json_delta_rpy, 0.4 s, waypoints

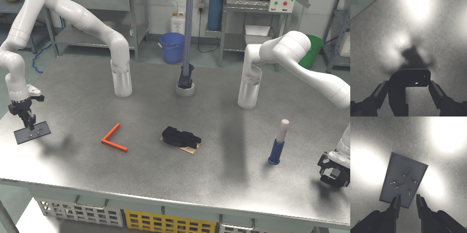R 460 -644 72, 6 -3 -100, 50 87 0, 32. L 545 641 44, 0 0 -100, -53 -85 0, 78. Camera 1390 158 978, -76 -12 -64, -15 99 0

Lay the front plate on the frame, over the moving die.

{"left": {"position": {"x": 0.3, "y": -0.7, "z": 16.6}, "rotation": {"roll": -0.1, "pitch": 0.1, "yaw": 0.1}, "grip": 0.80}}
